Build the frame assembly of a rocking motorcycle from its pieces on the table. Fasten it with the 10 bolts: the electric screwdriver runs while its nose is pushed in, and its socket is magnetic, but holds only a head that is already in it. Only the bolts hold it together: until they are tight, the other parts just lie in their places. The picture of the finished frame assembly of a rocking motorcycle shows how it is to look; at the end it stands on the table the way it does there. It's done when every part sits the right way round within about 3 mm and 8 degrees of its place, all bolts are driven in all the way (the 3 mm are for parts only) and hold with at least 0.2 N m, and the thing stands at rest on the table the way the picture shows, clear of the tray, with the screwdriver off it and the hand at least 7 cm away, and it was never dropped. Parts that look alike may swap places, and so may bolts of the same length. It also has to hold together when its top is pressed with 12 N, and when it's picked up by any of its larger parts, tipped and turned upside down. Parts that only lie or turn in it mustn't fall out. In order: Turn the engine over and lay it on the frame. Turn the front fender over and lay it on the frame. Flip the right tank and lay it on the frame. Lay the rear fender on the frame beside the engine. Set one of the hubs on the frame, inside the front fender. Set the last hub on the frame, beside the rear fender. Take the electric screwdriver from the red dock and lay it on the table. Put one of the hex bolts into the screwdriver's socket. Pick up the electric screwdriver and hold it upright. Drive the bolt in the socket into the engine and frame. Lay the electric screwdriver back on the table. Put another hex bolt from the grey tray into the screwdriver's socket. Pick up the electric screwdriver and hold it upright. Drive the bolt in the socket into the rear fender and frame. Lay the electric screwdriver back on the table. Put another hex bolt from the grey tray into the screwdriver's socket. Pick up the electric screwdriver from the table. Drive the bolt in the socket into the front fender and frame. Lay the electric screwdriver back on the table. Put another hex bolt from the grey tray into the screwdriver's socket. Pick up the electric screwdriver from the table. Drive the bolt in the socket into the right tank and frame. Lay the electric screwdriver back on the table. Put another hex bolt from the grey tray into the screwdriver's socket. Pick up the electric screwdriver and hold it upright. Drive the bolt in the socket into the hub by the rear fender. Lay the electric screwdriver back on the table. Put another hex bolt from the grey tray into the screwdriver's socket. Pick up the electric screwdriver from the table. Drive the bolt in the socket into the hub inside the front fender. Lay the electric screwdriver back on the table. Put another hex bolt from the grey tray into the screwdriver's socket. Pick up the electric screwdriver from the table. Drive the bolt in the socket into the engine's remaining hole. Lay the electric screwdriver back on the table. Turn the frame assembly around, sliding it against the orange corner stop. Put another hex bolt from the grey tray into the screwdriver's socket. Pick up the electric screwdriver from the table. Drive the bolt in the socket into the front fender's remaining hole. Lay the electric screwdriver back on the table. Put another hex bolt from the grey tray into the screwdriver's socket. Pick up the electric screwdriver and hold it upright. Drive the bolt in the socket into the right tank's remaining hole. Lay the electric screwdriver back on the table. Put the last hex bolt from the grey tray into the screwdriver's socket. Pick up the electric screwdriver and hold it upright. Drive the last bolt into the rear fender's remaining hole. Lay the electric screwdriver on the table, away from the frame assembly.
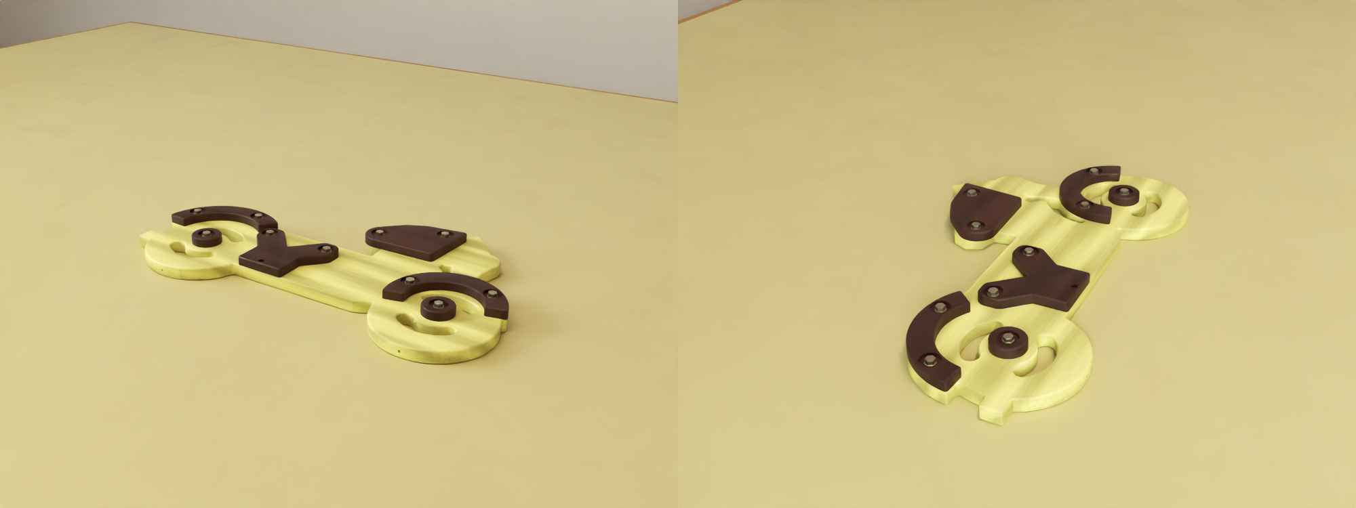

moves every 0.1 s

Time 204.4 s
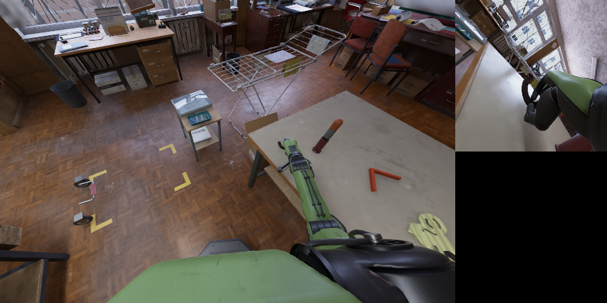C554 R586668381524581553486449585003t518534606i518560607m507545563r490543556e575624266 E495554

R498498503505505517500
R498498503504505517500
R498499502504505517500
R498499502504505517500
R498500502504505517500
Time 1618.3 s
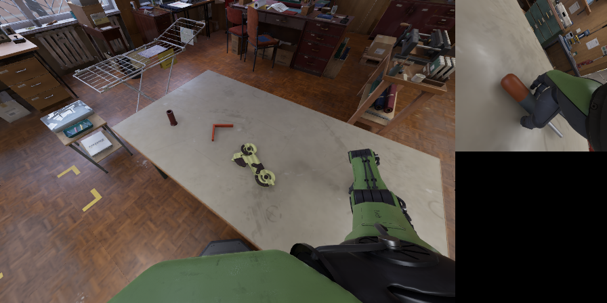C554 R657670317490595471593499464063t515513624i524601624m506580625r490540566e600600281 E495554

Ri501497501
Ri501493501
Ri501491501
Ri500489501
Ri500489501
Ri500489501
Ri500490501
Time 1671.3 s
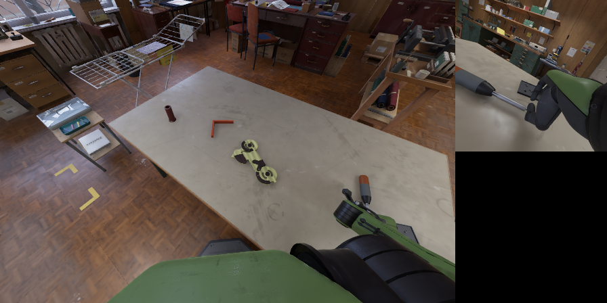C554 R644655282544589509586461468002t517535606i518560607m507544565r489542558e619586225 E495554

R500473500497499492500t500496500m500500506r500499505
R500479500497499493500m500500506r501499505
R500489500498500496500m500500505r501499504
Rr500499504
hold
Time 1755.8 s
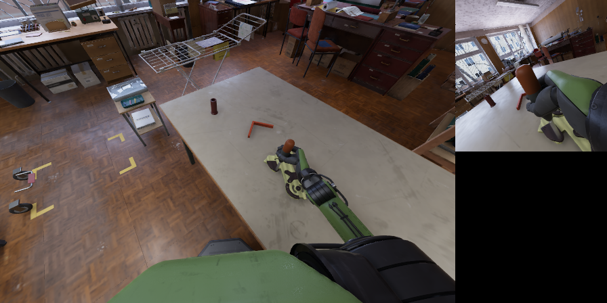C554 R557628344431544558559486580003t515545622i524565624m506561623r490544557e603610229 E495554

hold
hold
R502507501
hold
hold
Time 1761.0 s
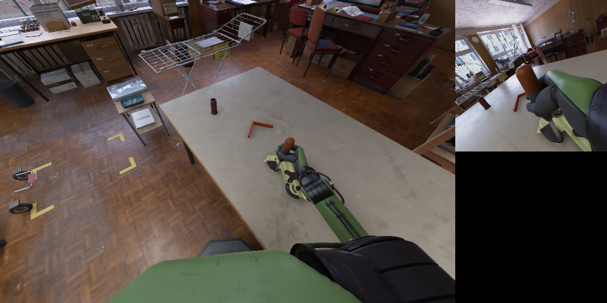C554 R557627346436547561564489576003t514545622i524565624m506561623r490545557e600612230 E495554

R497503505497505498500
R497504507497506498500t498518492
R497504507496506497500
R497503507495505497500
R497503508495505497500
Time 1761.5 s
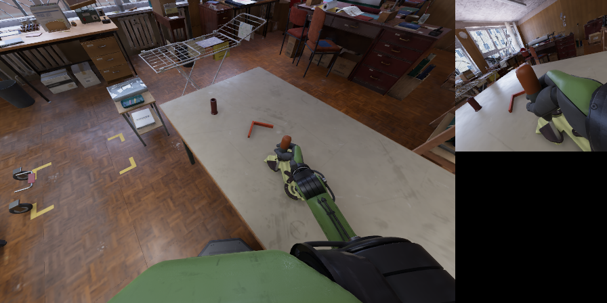C554 R556628348444553563570490571003t515545622i524565624m506561623r490544557e592619233 E495554

R497504509495504496500i500495499
R497504508495504496500
R496504508494503496500
R496504508494502496500
R496505509494501496500
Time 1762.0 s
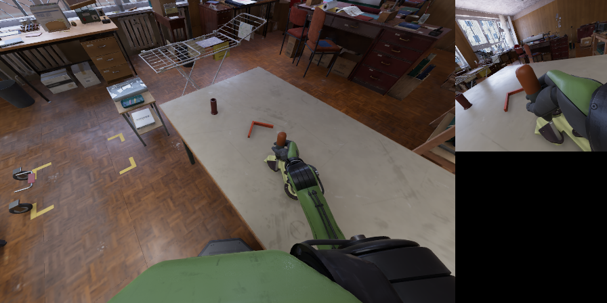C554 R554629351451562561573491568003t515545622i524565624m506561623r490544557e582625239 E495554

R496505508494501496500
R496505508494500496500
R497506507494500496500
R497506507494500496500
R496505507494499496500
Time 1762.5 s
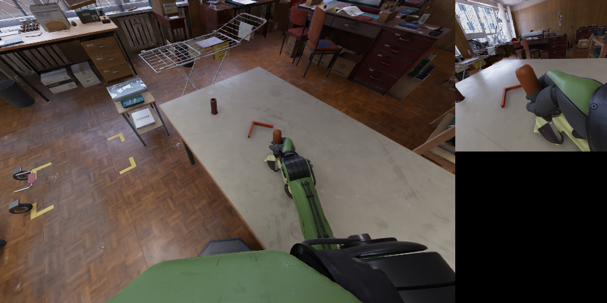C554 R552630355456572554573493568003t515545622i524565624m506561623r490544556e573628246 E495554

R496505506494499496500
R497505505495499497500m499493497
R497505504495499497500
R498501503
R498495502498499498500
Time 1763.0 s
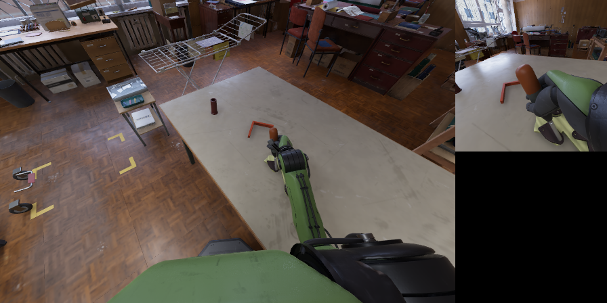C554 R550632357459578547571495570003t515545622i524565624m506561623r490544557e568629252 E495554

R498488502
R497482504
R496485504501500500500t498519491
R497491502
hold
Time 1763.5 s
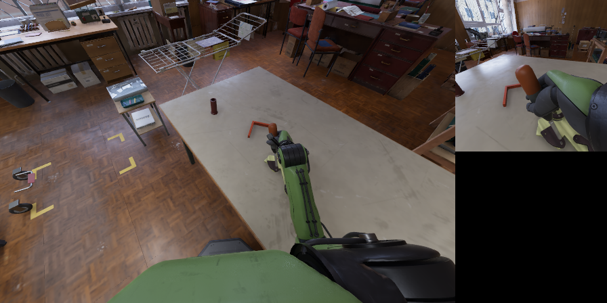C554 R548626359459578547571494570003t515545622i524565624m506561623r490544557e566629257 E495554

hold
hold
hold
R500499500
hold
hold
hold
Rt499519491
hold
hold
Ri499495499
hold
hold
hold
hold
hold
hold
hold
hold
Rm500492496
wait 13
Rt499518492
hold
hold
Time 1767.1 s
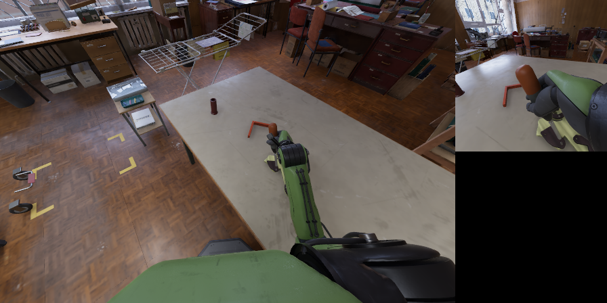C554 R548626359459578547571494570003t515545622i524565624m506561623r490544557e566629257 E495554

hold
hold
hold
hold
hold
hold
hold
hold
hold
hold
hold
hold
hold
hold
hold
hold
hold
hold
hold
Rt500518492
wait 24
R500494499
R500487500
R500482500502500499500
R500480500504499499500
R500482500506499498500
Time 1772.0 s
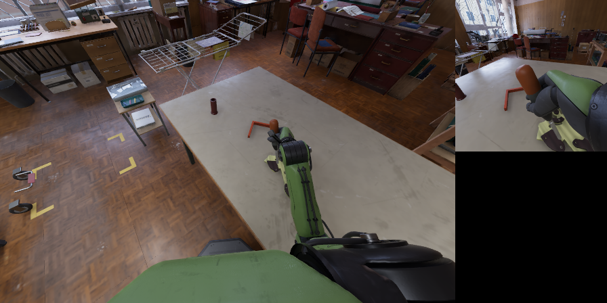C554 R548620359460577550571492570003t515545622i524565624m506561623r490544557e567628259 E495554

R500483500507498499500
R500489500505499499500
hold
R500498499
hold
hold
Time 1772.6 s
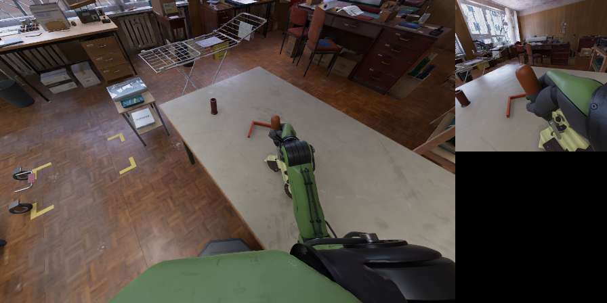C554 R549616359460574554569486571003t515545622i524565624m506561623r490544557e568628258 E495554

hold
hold
B500500497
R505499498500501499500 B500500485
R515499494500504499500 B500500468
R526499489500506499500 B500500451
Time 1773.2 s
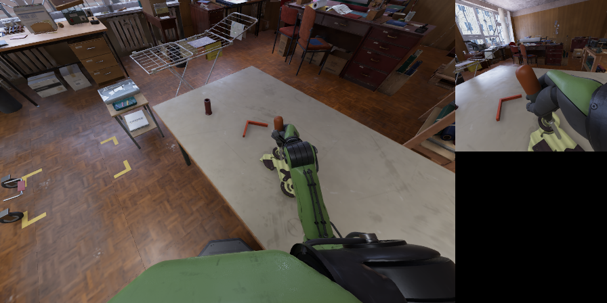C554 R553616358462574555572486568003t515545622i524565624m506561623r490544557e571627258 E495554

R531499486501507500500 B500500439
R529500486501507500500 B500500432
R522499489501505500500 B500500431
R512498494500503499500 B500500434
R501498499 B500500442
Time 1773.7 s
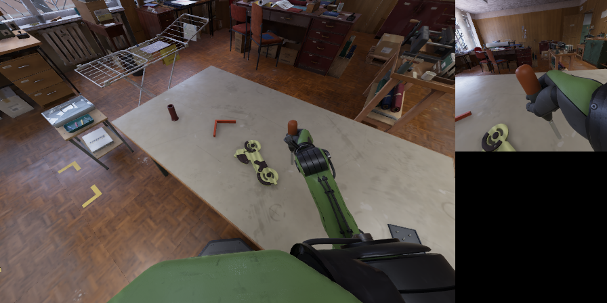C554 R564616353467574559577485561003t515545622i524565624m506561623r490544557e587621253 E495554

R491498504499498500500 B500500455
R480498509500495500500 B500500472
R471498513500493500500
R468498514499493500500
R473498511499494500500
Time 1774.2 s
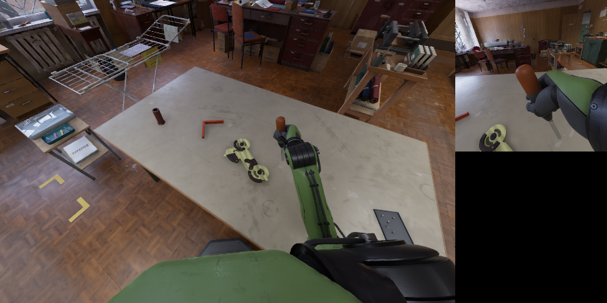C554 R552616359461574555571486569003t515545622i524565624m506561623r490544557e574627256 E495554

R483498505500496500500
R493499501500498500500
hold
hold
hold
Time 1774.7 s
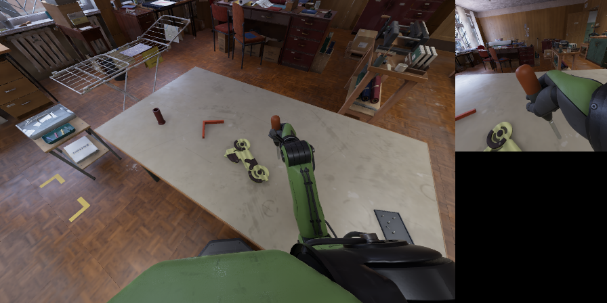C554 R549616359460574554569486571003t515545622i524565624m506561623r490544557e568628259 E495554

hold
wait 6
R501499500
R508503503498502498500
R517509507495504497500
R528514510492506495500
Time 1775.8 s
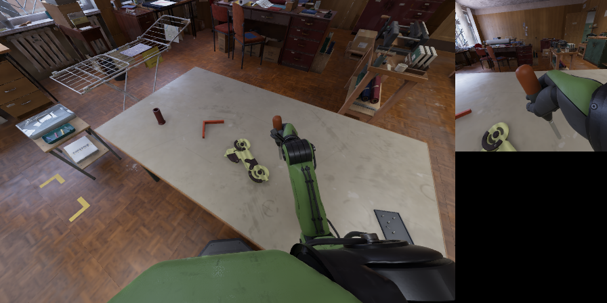C554 R552618361463576553571487569003t515545622i524565624m506561623r490544557e570627260 E495554

R536516510490508494500
R543515508489509493500
R547514506489510493500
R549513502489511493500
R550512498488512493500t500518492m499492495
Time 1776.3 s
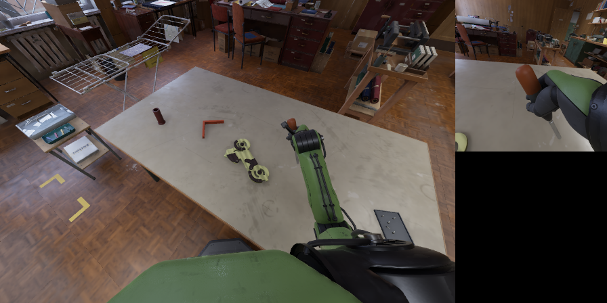C554 R574627365480589542580491559003t515545622i524565624m506561623r490544557e581621266 E495554

R549510495488513494500
R547510492488513495500
R545510490488513495500
R543510488488513496500
R541509487488513497500
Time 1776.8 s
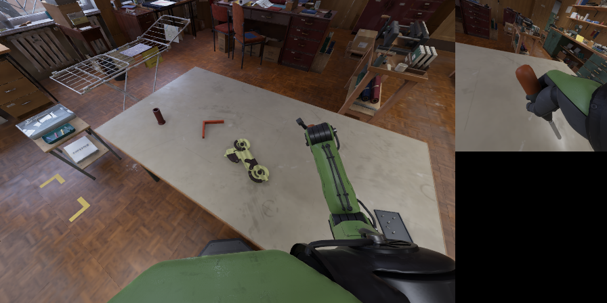C554 R596633362494596526590494543003t515545622i524565624m506561623r490544557e590614270 E495554

R539510486488514498500
R538511484488514498500
R538511483488514498500
R537512481488514499500
R536511480489514499500
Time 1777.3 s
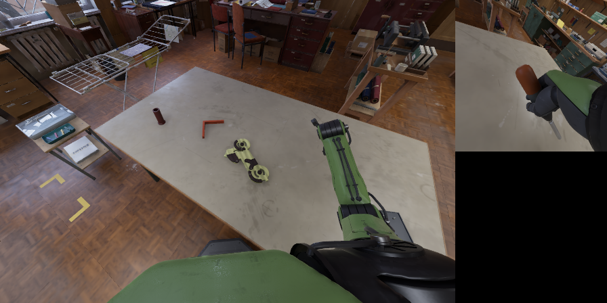C554 R616640354500600505598499519003t515545622i524565624m506561623r490544557e594609274 E495554

R535511478489514499500
R535510477489515500500
R535511475489515500500
R535511472490515499500
R535511469490515499500
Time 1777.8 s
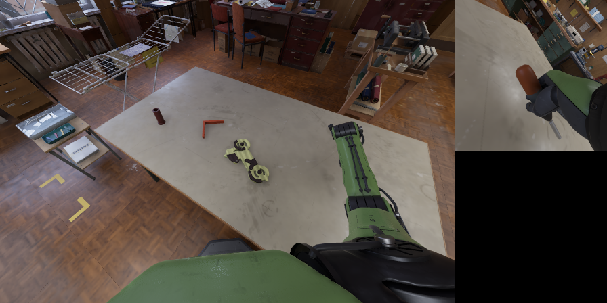C554 R637648340498599484600500490003t515545622i524565624m506561623r490544557e598604277 E495554

R533513468491514499500
R527518472493511499500
R520523477496506500500
R511521486498503500500
R504516494500501500500
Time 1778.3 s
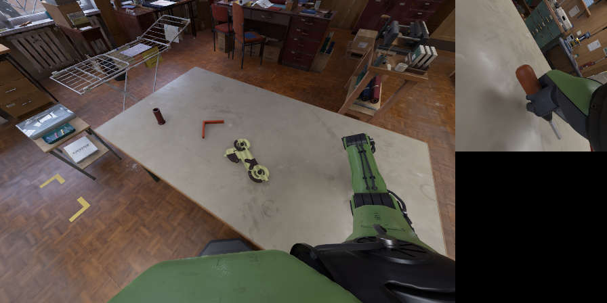C554 R650658328494596474596499474003t515545622i524565624m506561623r490544557e600601279 E495554

R499509499
hold
hold
R500498500
hold
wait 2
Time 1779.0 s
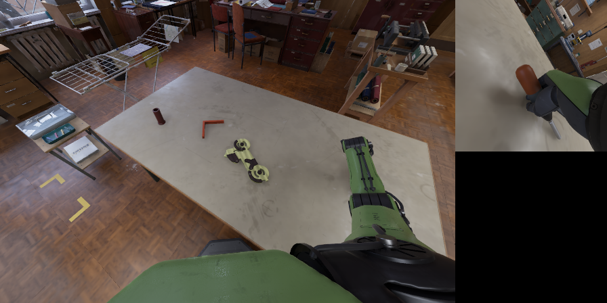C554 R650661328494597475596499474002t515545622i524564624m506561623r490544557e599602278 E495554

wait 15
Rm499492496
hold
hold
Rt499518492m500492496
hold
hold
hold
hold
R500500500500500500500t499513495i500497499m499494497
Rt500504499i500499500m500498499
R500499499t500499500i500501500m500501500r500500501
Rt500499500i500503501m500502500r500500501
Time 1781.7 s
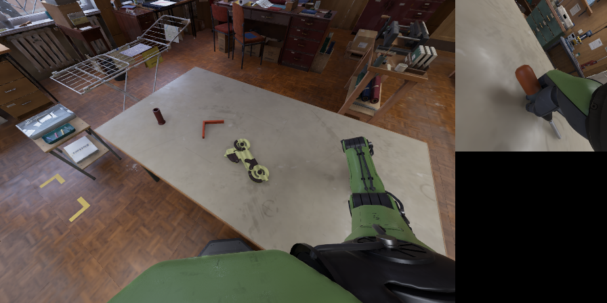C554 R650661328494597475597499474005t515543623i524565623m506562624r490544557e599602279 E495554

Rt500500499r500501500
Rr500500499
Rt500501499i500502500
R500499500
Rt499499500i501505501m500501499
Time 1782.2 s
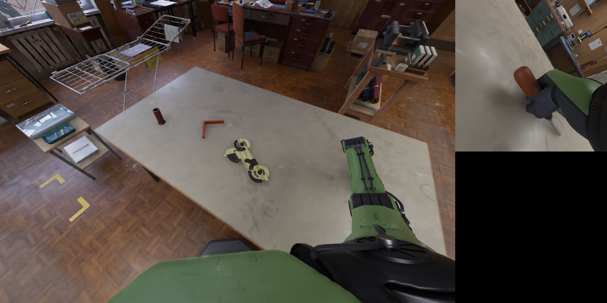C554 R650661328494597475596499474008t515542623i524566623m506565624r490544556e599602279 E495554

Ri501505501
Ri501505501
Ri500505500m500499498
Rt500494500i500507501m500501499r500499502
Rt500486500i500509501m500503499r500498504
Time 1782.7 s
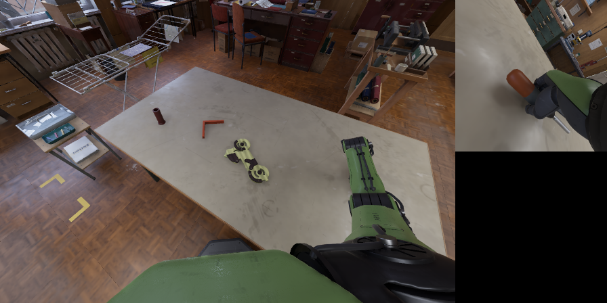C554 R650661328494597475596499474016t515539623i524571624m506568624r490544556e599602279 E495554

Rt500484500i500510501m500503500r500499506
Rt499486500i500509502m500502501r500499506
Rt500495500i500500501m500503501r500498506
Rt500499501i500493501
Rt501512499i499494499m500497499r500499501
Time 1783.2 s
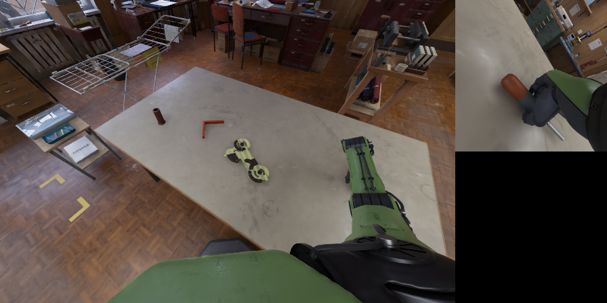C554 R650660328494597475596499474040t515521623i524579626m506573625r490541565e600602279 E495554

Rt502523495i499491498m500490498r500500497
Rt503530490i499489497m499486496
R500499500t503525491m499487496r500500497
R501500500t502518495i499493499m500489497
Rt500504499i500498500m500497499r500500501
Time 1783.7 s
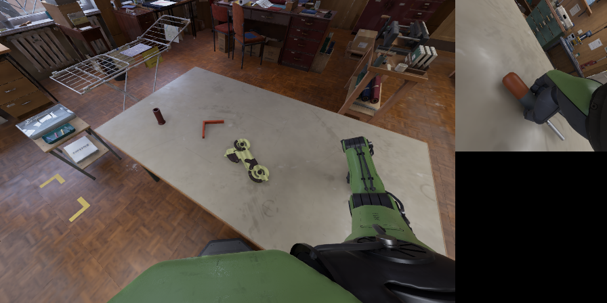C554 R650661328494597475596499474028t516529623i523572625m506572625r490540562e599602279 E495554

R500500500t500499500i500501500m501500500
Rt499498500i500502500m500502500
Rt500497500i500503500m500503500
Rt500497500i500504500m500504500
Rt500490500i500509500m500506500r500500501
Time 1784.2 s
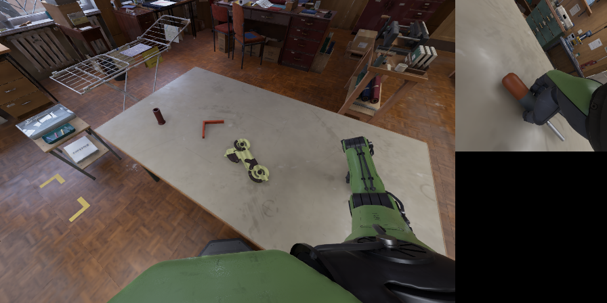C554 R650661328494597475596499474036t515525624i523575625m506575625r490540563e599602279 E495554

Rt499489500i500510500r500500502
Rt500491501i501509501
Rm500502501
R500498500r500500501
R500490500499500499500
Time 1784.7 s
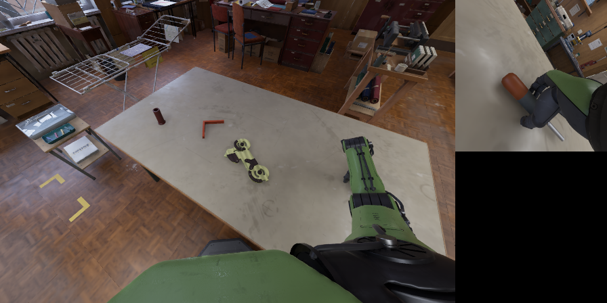C554 R650660328494597475596499474055t515513625i524586626m507581625r490540565e600602279 E495554

R502480501499500498500i500498500
R511473503501498495500i500495500
R522473505504495492500i500495500
R529479507507491490500i500496500
R529488508508489490500
